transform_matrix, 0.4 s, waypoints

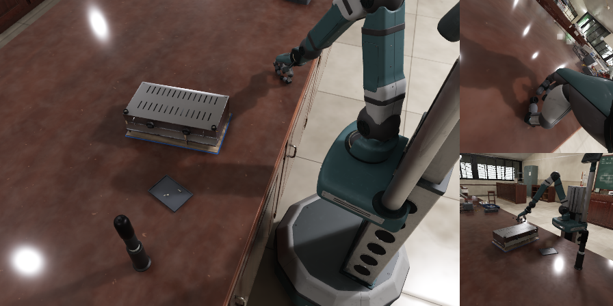R 459 -219 -3, 0 0 -100, 86 -51 1, 14, tips 17 27 106, 17 67 108, 6 43 74. Base. Camera 13 847 944, 34 -53 -78, -84 -53 -1
matrix: 0.512 0.859 0.005 0.459 0.859 -0.512 -0.002 -0.219 0.001 0.005 -1.000 -0.003; gripper: 0.014; thumb: 0.017 0.027 0.106; index: 0.017 0.067 0.108; middle: 0.006 0.043 0.074
base: 0.000 0.000 0.000

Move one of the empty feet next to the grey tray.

matrix: 0.512 0.859 0.006 0.459 0.859 -0.512 -0.002 -0.218 0.001 0.006 -1.000 -0.005; gripper: 0.010; thumb: 0.017 0.031 0.106; index: 0.017 0.063 0.108; middle: 0.006 0.043 0.073
